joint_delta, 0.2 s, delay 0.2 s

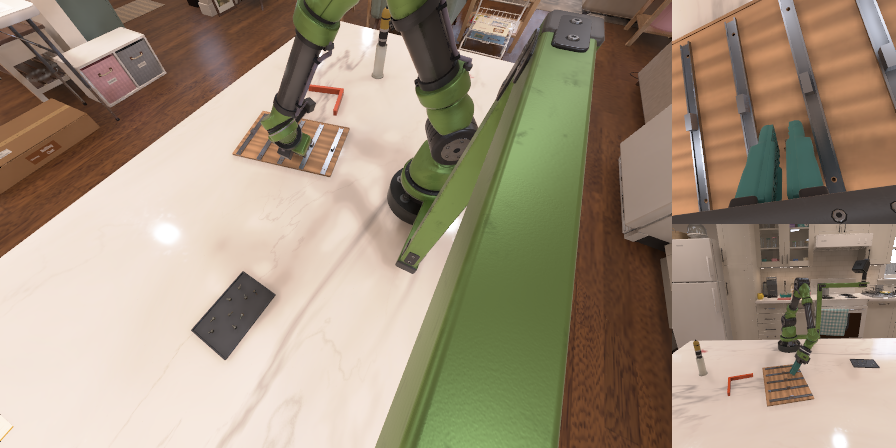R joints -28 29 -6 124 -69 45 -34, 373 20 31, 27 -50 -82, -96 -14 -23, 11. Camera 12 442 530, 24 -44 -87, -88 -48 0

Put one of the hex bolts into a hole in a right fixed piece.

R440587497401495706341511
